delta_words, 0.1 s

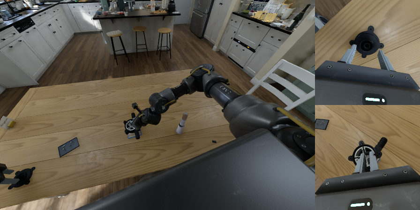R -153 584 337, -59 74 31, 47 0 88, 13. L -769 670 52, 0 100 0, -84 0 54, 64. Base. Camera 1486, 0 78 62, 100 0 0

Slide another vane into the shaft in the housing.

R down 3 tipaway 0 close 13 L right 0 B500500500
